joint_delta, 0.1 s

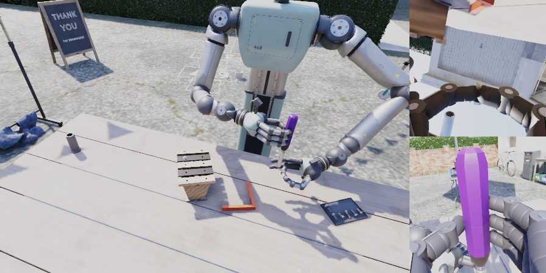R joints 18 11 -23 104 -52 -3 121, 525 126 336, 26 97 -1, 97 -26 0, 21, tips 0 -21 145, 23 18 146, 0 17 146, -23 17 146. L joints 33 63 -86 100 22 17 -27, 528 167 136, 62 -76 -20, 74 65 -17, 0, tips 0 9 129, 23 -77 145, 0 -7 130, -23 -77 145. Torso joints 805. Base. Camera 1213 66 807, -75 -24 -61, -33 94 3

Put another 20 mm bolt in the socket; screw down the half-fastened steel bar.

R499491490486510497484485t500530485i500482493m500482493r500483493 L494454483462573541426500t500483486i500500500m500527477r500499500 T502 B500500500
